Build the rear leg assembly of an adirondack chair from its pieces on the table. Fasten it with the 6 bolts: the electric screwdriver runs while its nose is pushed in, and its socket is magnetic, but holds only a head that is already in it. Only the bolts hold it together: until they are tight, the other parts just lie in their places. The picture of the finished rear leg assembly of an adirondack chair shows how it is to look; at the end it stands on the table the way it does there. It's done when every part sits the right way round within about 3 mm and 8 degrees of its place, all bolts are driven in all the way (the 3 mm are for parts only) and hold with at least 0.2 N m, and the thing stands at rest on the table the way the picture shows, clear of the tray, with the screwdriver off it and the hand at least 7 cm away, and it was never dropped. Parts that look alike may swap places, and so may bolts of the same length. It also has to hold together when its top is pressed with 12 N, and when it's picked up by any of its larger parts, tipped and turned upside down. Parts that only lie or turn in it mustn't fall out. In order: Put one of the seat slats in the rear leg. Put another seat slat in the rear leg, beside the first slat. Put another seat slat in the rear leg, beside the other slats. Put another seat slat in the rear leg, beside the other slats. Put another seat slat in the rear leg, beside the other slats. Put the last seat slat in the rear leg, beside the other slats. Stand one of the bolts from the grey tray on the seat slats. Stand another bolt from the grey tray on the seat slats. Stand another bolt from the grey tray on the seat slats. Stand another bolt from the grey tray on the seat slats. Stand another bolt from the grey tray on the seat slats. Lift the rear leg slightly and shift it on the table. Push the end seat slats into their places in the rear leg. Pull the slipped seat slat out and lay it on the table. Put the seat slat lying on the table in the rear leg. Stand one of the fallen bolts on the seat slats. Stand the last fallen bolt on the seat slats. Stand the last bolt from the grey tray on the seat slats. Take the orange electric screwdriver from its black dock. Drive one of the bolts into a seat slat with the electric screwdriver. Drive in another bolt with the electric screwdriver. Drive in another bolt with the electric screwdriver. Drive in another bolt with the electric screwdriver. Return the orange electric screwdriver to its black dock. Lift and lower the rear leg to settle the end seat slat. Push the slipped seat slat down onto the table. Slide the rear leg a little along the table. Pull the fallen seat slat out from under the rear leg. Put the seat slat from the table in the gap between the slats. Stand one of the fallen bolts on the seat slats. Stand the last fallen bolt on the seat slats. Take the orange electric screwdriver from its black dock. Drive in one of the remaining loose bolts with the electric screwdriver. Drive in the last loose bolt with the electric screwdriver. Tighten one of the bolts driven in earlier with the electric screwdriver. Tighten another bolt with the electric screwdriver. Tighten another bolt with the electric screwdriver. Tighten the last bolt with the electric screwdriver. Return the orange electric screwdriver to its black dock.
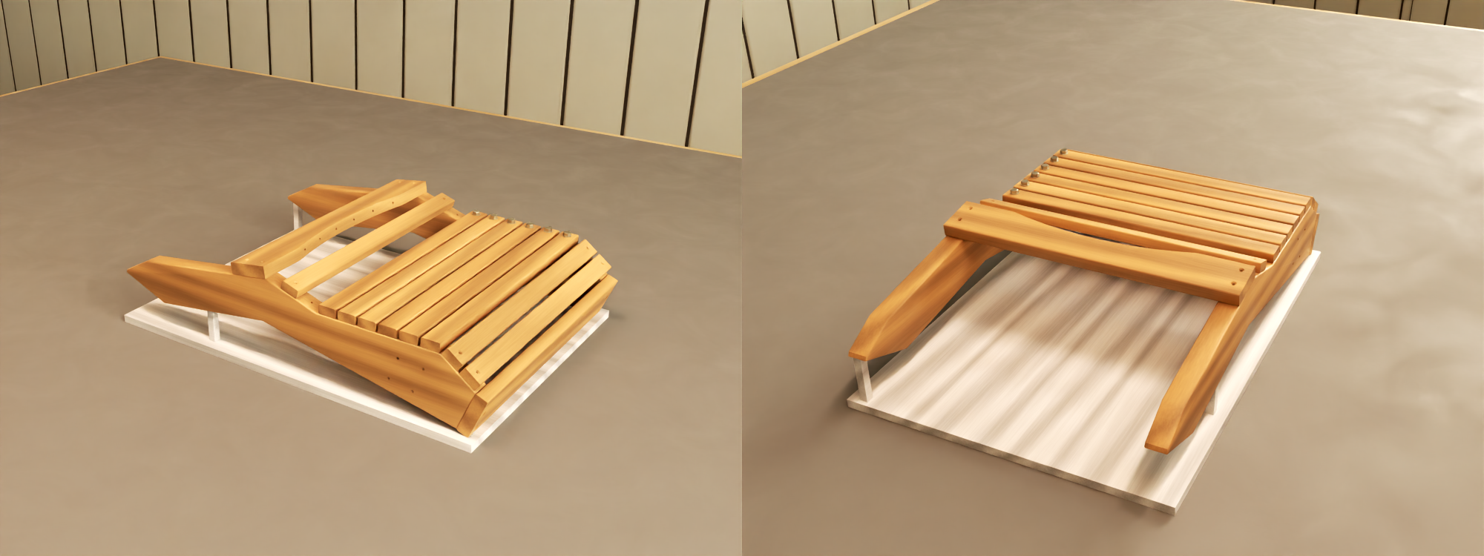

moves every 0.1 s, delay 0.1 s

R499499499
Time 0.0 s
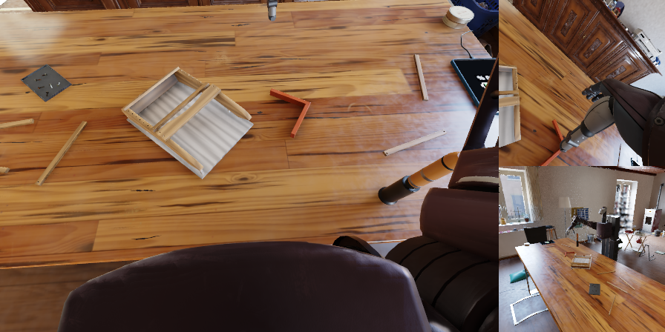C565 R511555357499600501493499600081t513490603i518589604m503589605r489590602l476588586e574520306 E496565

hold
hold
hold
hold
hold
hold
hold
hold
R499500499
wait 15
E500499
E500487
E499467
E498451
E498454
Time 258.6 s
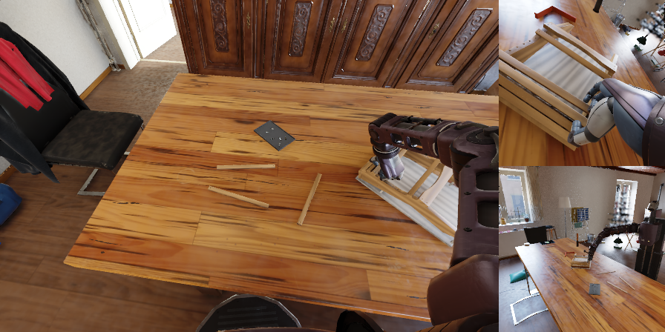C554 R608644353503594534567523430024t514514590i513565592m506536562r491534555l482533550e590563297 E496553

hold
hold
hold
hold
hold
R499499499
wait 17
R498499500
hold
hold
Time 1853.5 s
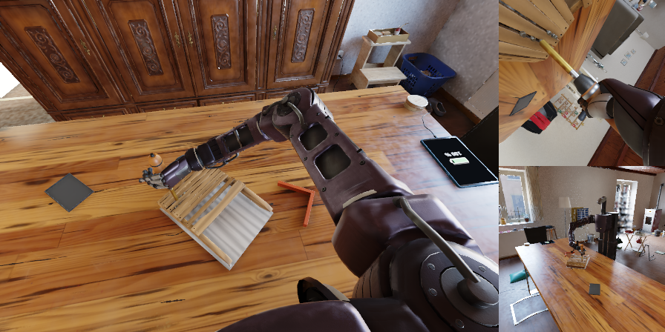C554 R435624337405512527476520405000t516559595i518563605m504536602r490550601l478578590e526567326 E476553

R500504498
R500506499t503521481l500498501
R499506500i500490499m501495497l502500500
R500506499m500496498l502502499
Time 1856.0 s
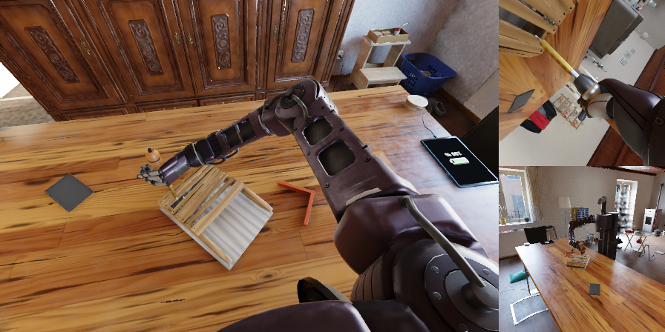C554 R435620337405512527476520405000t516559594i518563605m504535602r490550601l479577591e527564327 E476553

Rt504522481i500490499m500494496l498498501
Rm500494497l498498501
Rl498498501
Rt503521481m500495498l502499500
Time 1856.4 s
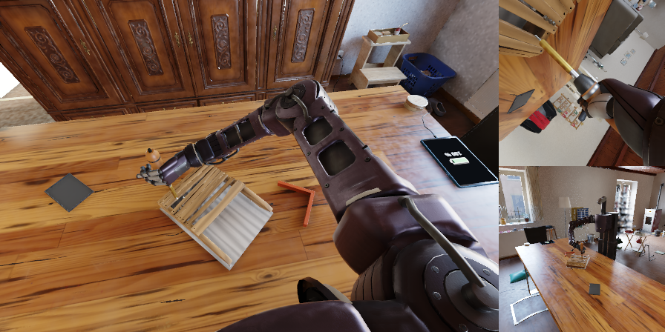C554 R435620337405512527476520405000t516559595i518563605m504535601r490550601l477576591e527564327 E476553

Rl503498501
hold
Rt502520482i499490499
Rl501501500
Rt502520483
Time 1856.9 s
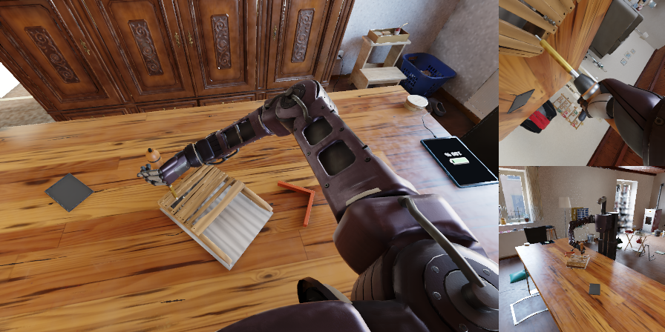C554 R435620337405512527476520405000t516559594i518564605m504535602r490550601l479573592e527564327 E476553

hold
hold
hold
hold
hold
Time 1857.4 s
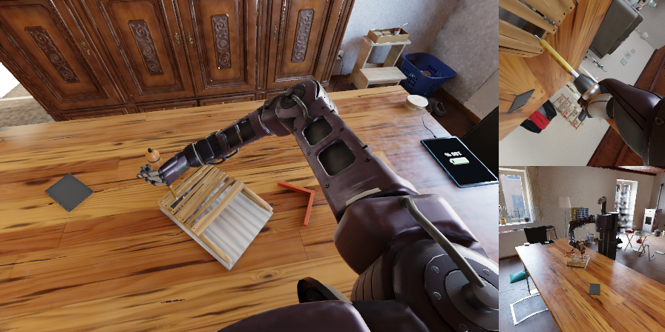C554 R435620337405512527476520405000t516559594i518563605m504535602r490550601l479575591e527564327 E476553

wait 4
Rm500495497
hold
hold
Rl502501500
Rt502520483m500496498
Rl501501500
Rl501502499
hold
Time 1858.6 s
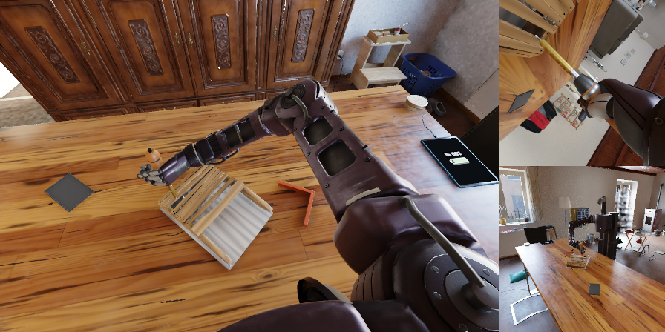C554 R435620337405512527476520405000t516559594i518563605m504535601r490550601l479575591e527564327 E476553

Rt504521481m500494496l498497501
hold
Rm500494497l498496501
Rt503520483m500496499l502499500
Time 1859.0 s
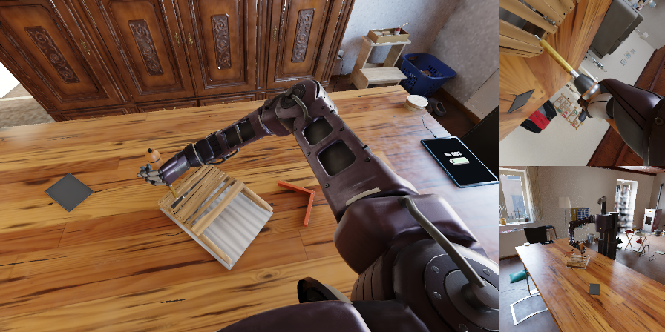C554 R435620337405512527476520405000t516559594i518563605m504535600r490550601l477573592e527564327 E476553

Rt502520483l503500500
Rt503521482m500494497l500499500
Rt503521482l501499500
Rm500494496l501500500
Rl502501500
Rm500495497l501500500
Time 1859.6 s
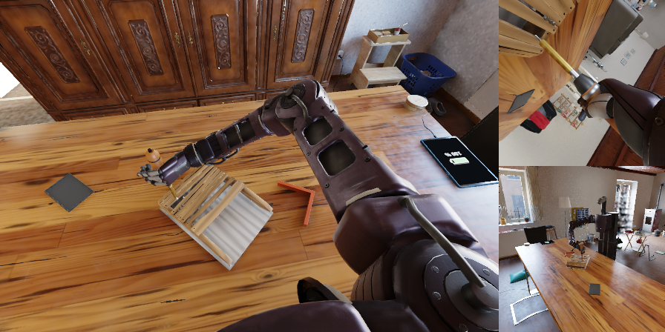C554 R435620337405512527476520405000t516559594i518563605m504535601r490550601l478572592e527564327 E476553

Rm500496498l501500500
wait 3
Rm500496498
hold
hold
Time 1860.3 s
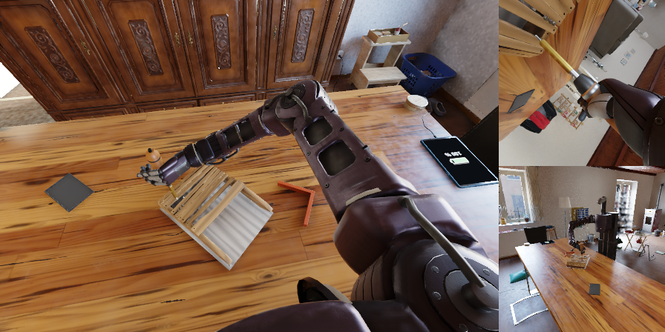C554 R435620337405512527476520405000t516559594i518563605m504535601r490550601l478574592e527564327 E476553

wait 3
Rl500501500
hold
Ri500491499
Rl501500500
hold
hold
Rt503520483m500496499
hold
Rm500496498
Rm500495497
Rt502520483
hold
hold
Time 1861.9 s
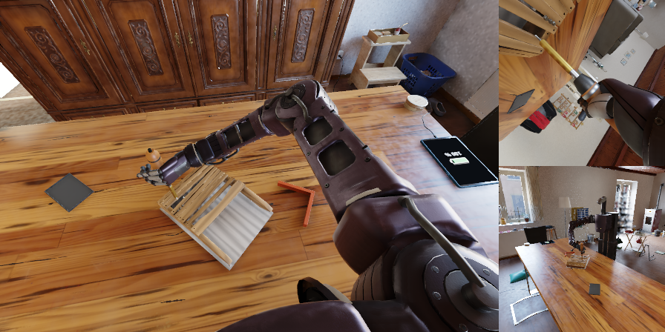C554 R435620337405512527476520405000t516559594i518563605m504536602r490550601l478575592e527564327 E476553

hold
hold
hold
hold
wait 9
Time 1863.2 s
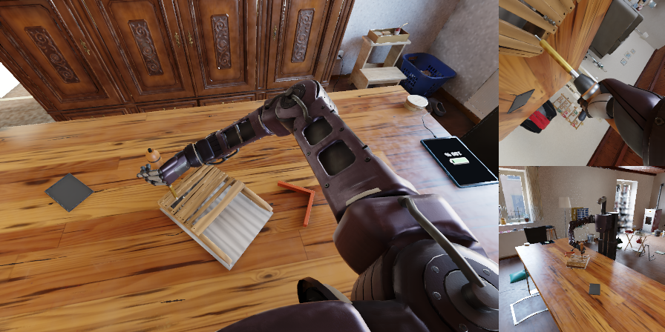C554 R435620337405512527476520405000t516559594i518563605m504536602r490550601l478575592e527564327 E476553

Rl501501500
hold
hold
hold
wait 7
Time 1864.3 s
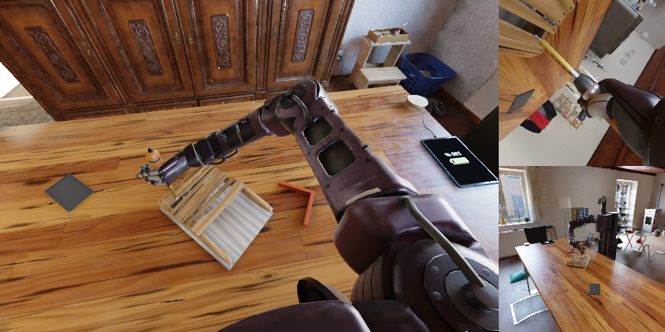C554 R435620337405512527476520405000t516559594i518563605m504536602r490550601l479575592e527564327 E476553

hold
Rt502520484
hold
hold
Rt503521483l500501500
hold
hold
Rt503521482
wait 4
Rt502520483
Rl501500500
hold
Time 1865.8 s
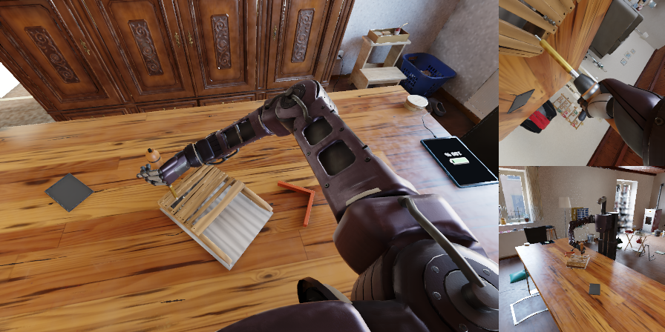C554 R435620337405512527476520405000t516559595i518563605m504536602r490550601l478575591e527564327 E476553

hold
hold
hold
hold
Rl501501500
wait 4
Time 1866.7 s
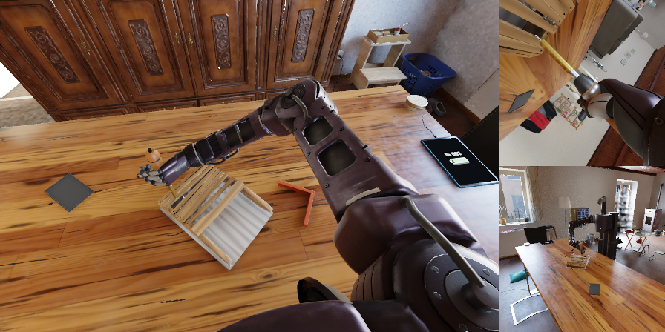C554 R435620337405512527476520405000t516559595i518563605m504536602r490550601l479575591e527564327 E476553

hold
hold
hold
hold
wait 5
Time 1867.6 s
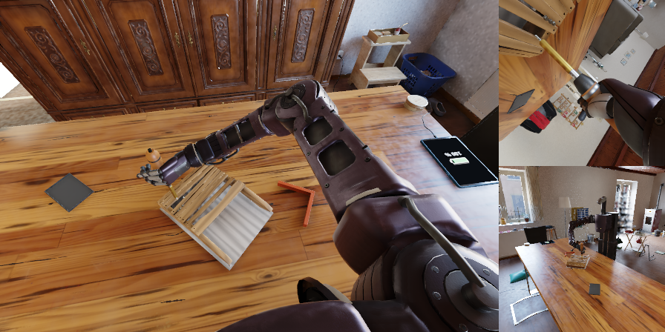C554 R435620337405512527476520405000t516559595i518563605m504536602r490550601l479575591e527564327 E476553

hold
hold
hold
hold
Rt503520483
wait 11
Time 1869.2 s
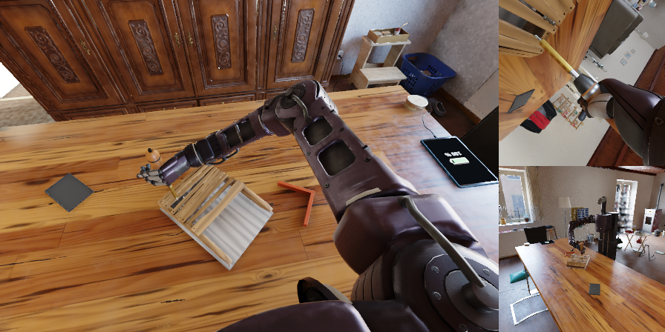C554 R435620337405512527476520405000t516559595i518563605m504536602r490550601l479575591e527564327 E476553

hold
hold
Rm500495497
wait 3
Rm500496498
Rl501502499
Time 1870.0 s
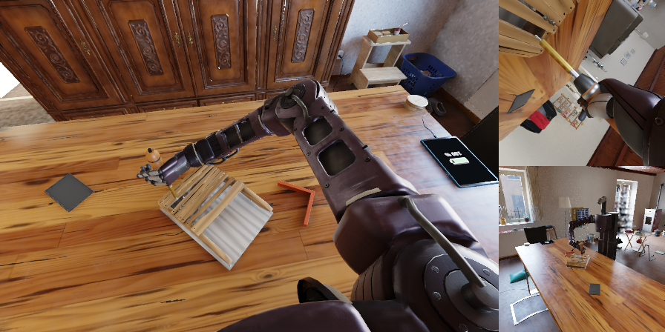C554 R435620337405512527476520405000t516559595i518563605m504535601r490550601l479575591e527564327 E476553

hold
hold
hold
hold
Rl500502499
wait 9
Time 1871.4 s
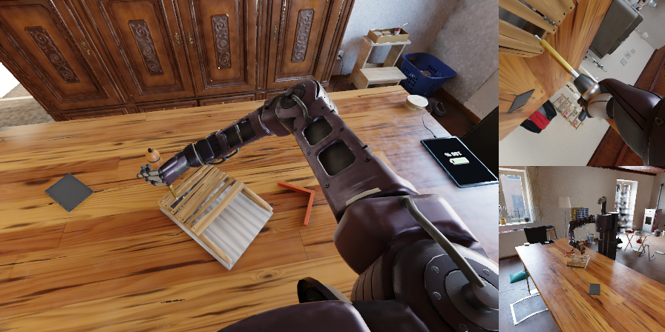C554 R435620337405512527476520405000t516559595i518563605m504535601r490550601l479575592e527564327 E476553

hold
hold
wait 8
Rl500502499
hold
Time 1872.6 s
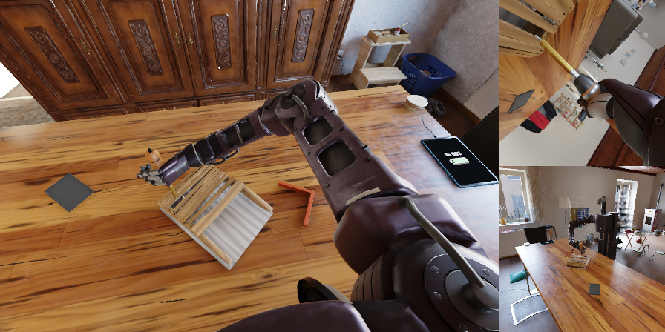C554 R435620337405512527476520405000t516559595i518563605m504535601r490550601l478575591e527564327 E476553

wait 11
Rl501502499
hold
hold
hold
hold
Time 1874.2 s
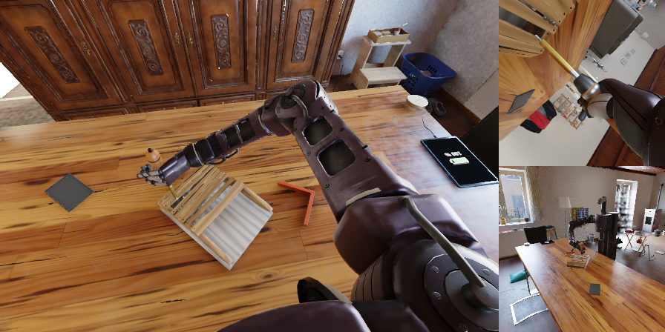C554 R435620337405512527476520405000t516559595i518563605m504535601r490550601l479575592e527564327 E476553

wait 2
R500498496
R500497493e506502500
R501496487
R503497482t502521482
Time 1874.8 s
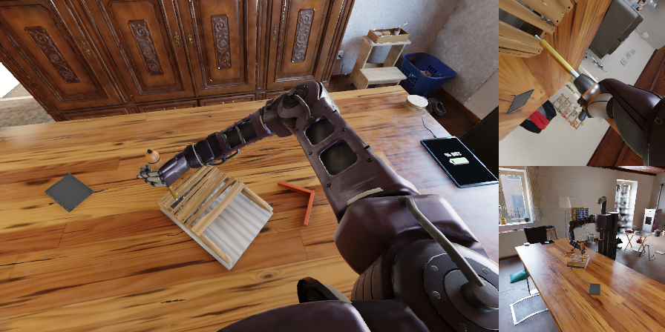C554 R435620336405512527475520405000t516559595i518563605m504535601r490550601l479575591e528565327 E476553

R504498477500500500500
R504499475
R503501478
R503502482l500502499
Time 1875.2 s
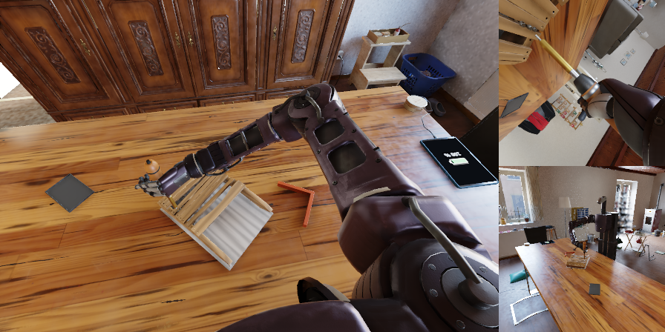C554 R436620328405512527475520405000t516559595i518563605m504535601r490550601l479575591e533566327 E476553

R502503489
R501502494
hold
hold
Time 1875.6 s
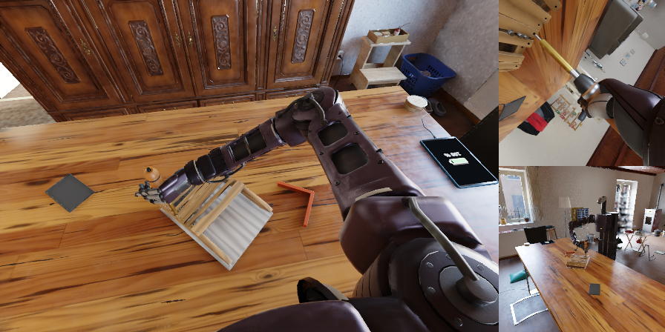C554 R437621324405512527475520405000t516559595i518563605m504535601r490550601l479575592e535568327 E476553

hold
hold
Rt503521482
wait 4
Rm500496499
hold
Rm500496498
Rm500494497
hold
Rm500495497
hold
hold
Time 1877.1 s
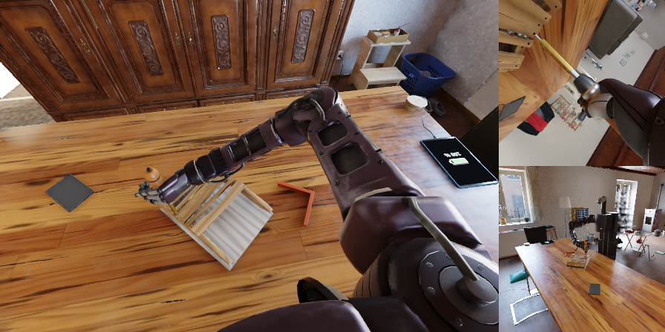C554 R437621324404512527475520405000t516559595i518563605m504536602r490550601l478575591e535568327 E476553

hold
Rm500496498
hold
Rl500502499
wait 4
Rm500495497
hold
Rm500495498
Rm500496499
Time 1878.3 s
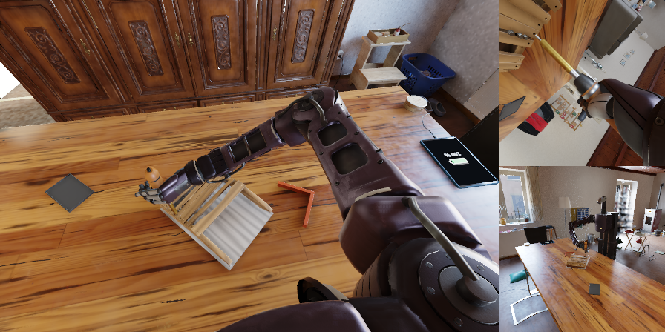C554 R437621324404512527475520405000t516559595i518563605m504536602r490550601l478575591e535568327 E476553

Rl501502499
Rm500495497
Rm500493496
hold
Rm500495497l500503499
Rm500496498
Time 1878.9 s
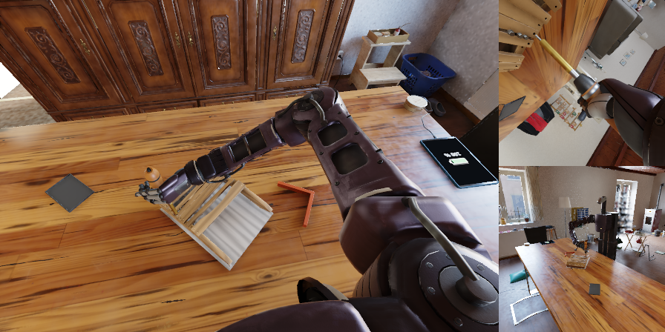C554 R437621324404512527475520405000t516559595i518563605m504535602r490550601l479575592e535568327 E476553

hold
hold
Rm500494497
Rm500494496l501502499
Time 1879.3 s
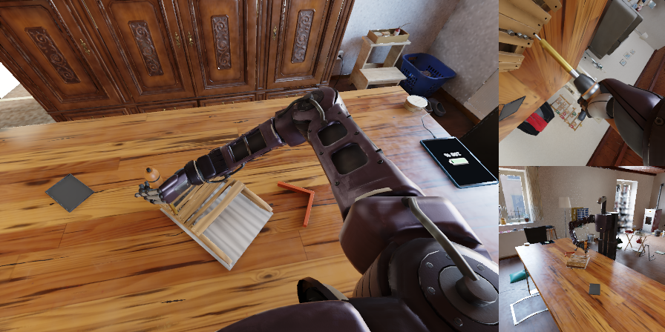C554 R437621324404512527475520405000t516559595i518563605m505536602r490550601l478576591e535568327 E476553

hold
Rm500496498
Rm500497499
hold
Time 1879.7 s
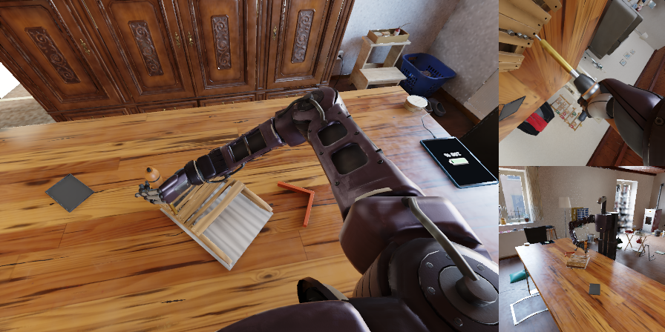C554 R437621324404512527475520405000t516559595i518563605m504535601r490550601l479576591e535568327 E476553

Rm500494497
Rm499492496
hold
Rm500495498
